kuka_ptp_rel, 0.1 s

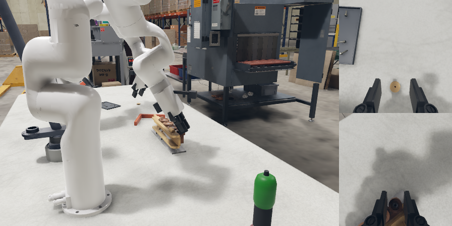R joints 50 3 -9 141 -48 40 117, 425 -112 857, 40 -30 -87, -60 -80 0, 26. L joints -16 18 -8 125 -38 48 125, 444 596 831, -25 43 -87, 87 50 0, 45. Camera 37 -1019 1201, 34 90 -29, 94 -35 -1

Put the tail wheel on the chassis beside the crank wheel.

R: PTP_REL {A1 0.02, A2 -0.74, A3 0.11, A4 -0.05, A5 0.55, A6 0.65, A7 -0.69}
